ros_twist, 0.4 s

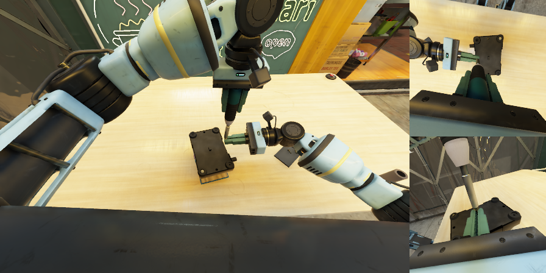R 468 -70 169, 0 98 -20, 100 0 0, 4. L 469 -61 325, 0 -1 -100, 0 100 -1, 31. Base. Camera 173 3 577, 60 2 -80, 4 -100 0

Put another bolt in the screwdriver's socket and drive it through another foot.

right_twist: {linear: {x: 0.000, y: 0.000, z: 0.000}, angular: {x: 0.00, y: 0.00, z: 0.00}}
right_gripper: {position: 0.000}
left_twist: {linear: {x: 0.002, y: -0.001, z: -0.015}, angular: {x: 0.00, y: 0.00, z: 0.00}}
left_gripper: {position: 0.000}
cmd_vel: {linear: {x: 0.000, y: 0.000}, angular: {z: 0.000}}
